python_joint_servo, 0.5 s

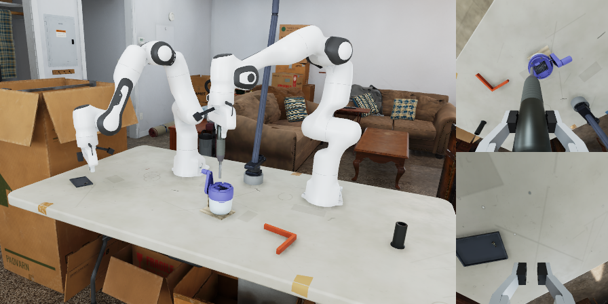R joints -37 15 6 137 5 32 -180, 480 -609 105, -1 10 -100, 59 80 7, 13. L joints 11 -7 29 123 4 63 -4, 444 18 350, 0 1 -100, -68 -73 0, 33. Camera 1617 576 662, -87 -39 -28, -42 91 4
right.servo_j([-0.654, 0.263, 0.104, 2.392, 0.092, 0.551, -3.147])
right.gripper.move(0.013)
left.servo_j([0.197, -0.128, 0.514, 2.150, 0.064, 1.108, -0.074])
left.gripper.move(0.033)

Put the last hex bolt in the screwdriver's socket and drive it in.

right.servo_j([-0.981, 0.384, 0.273, 2.494, 0.094, 0.001, -3.514])
left.servo_j([0.197, -0.129, 0.514, 2.148, 0.064, 1.111, -0.074])
left.gripper.move(0.020)
